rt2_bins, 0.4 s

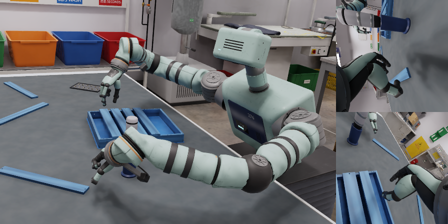R 594 -252 136, 1 0 -100, 91 42 0, 22, tips 13 15 104, 12 63 106, 5 37 62. L 756 80 57, 54 -27 -80, 33 94 -9, 29, tips 13 -11 91, 13 -68 92, 5 -37 62. Base. Camera 1013 913 567, -46 -82 -35, -88 46 9

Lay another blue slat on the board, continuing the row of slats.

0 128 128 128 128 128 128 186 128 128 128 128 128 128 128 128 128 148 107 118 136 107 84 164 128 128 128 128 128 128 128 128 128 128 128 128
